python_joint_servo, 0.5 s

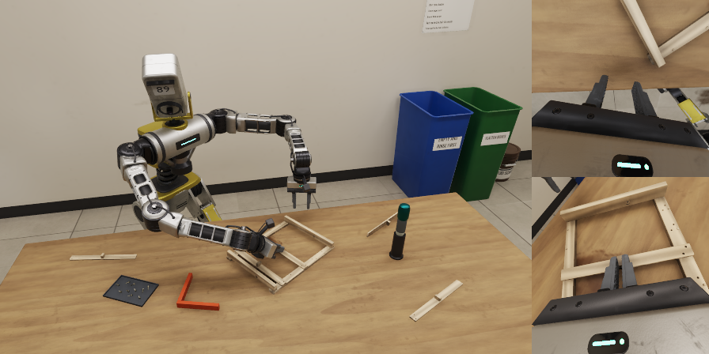R joints 70 21 -80 52 -57 55 -74, 592 -25 30, 9 78 -62, 99 -11 2, 8. L joints 86 39 -91 82 -93 87 -12, 517 209 57, 0 0 -100, -82 -57 0, 43. Torso joints 310. Base. Camera 1277 -830 931, -58 64 -50, 75 66 -4
right.servo_j([1.227, 0.375, -1.395, 0.911, -0.992, 0.968, -1.292])
right.gripper.move(0.008)
left.servo_j([1.494, 0.673, -1.580, 1.427, -1.617, 1.513, -0.211])
left.gripper.move(0.043)
torso.move(0.310)
base.move(0.000, 0.000, 0.000)

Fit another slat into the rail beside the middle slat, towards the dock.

right.servo_j([1.241, 0.387, -1.397, 0.934, -0.996, 0.971, -1.269])
right.gripper.move(0.024)
